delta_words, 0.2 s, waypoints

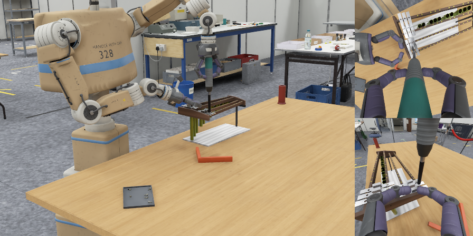R 78 461 1834, 85 41 33, 36 0 -93, 10, tips 0 -13 130, 0 13 131. L 119 354 1834, 0 100 0, 87 0 50, 24, tips 0 22 130, 0 -19 130. Base. Camera 640, -1 27 96, 100 3 0

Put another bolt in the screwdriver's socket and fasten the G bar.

R right 0 close 1i500500500 L down 2 close 15t500487493i500521488 B500500500
